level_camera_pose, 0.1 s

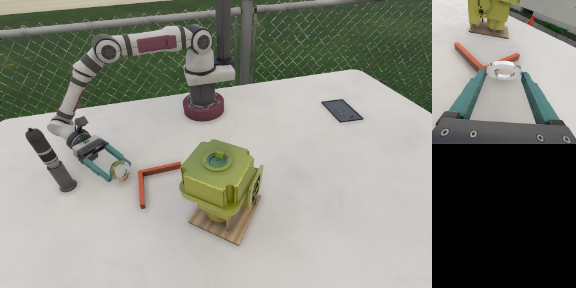R -310 515 491, 80 33 -50, -50 -10 -86, 63. Camera 561, -2 65 76, 100 4 0
R422629373580533450450490414063

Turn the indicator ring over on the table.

R422631374580532449447498415060
